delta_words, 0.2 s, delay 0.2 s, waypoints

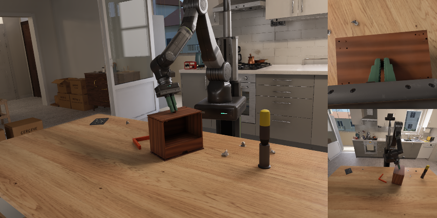R 24 298 1246, 22 91 -35, -85 1 -52, 7. Base. Camera 503, -2 23 97, 100 7 0

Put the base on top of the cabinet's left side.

R down 4 ccw 1 tipleft 1 close 7 B500499500
